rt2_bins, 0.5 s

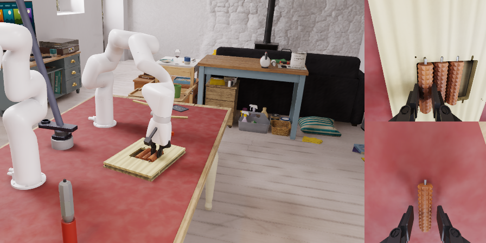R 122 -687 48, 0 0 -100, -55 -84 0, 43. L 478 -17 57, -14 3 -99, -97 21 14, 23. Camera 899 -1329 713, -22 91 -35, 97 24 4

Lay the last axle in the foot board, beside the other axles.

0 128 128 126 127 128 128 214 128 128 125 128 128 128 216
